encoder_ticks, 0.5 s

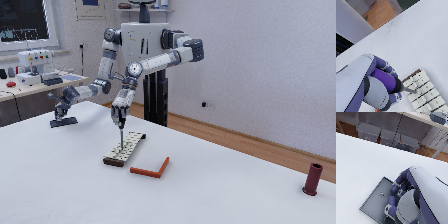R joints 18 7 -6 84 147 108 -58, 521 -365 16, 27 -16 -95, -52 -85 0, 0, tips 17 36 106, 19 58 108, 6 44 74, -10 41 66, -22 39 60. L joints 88 36 -101 80 59 -53 58, 699 192 187, 0 0 -100, -100 0 1, 27, tips 14 -22 124, 24 -65 125, 7 -65 126, -10 -44 56, -22 -42 51. Torso joints 729. Base. Camera 1510 714 617, -87 -33 -38, -36 93 1
2255,2127,1977,3000,3724,3274,1391,0,17,36,106,19,58,108,6,44,74,-10,41,66,-22,39,60,3044,2456,897,2953,2722,1442,2703,27,14,-22,124,24,-65,125,7,-65,126,-10,-44,56,-22,-42,51,729,0,0,2048

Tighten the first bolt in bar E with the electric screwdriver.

2256,2129,1977,3012,3723,3284,1384,0,17,36,106,19,58,108,6,44,74,-10,41,66,-22,39,59,3057,2401,897,2934,2727,1412,2726,12,17,-58,110,21,-49,119,6,-52,120,-10,-44,56,-21,-42,51,722,0,0,2048
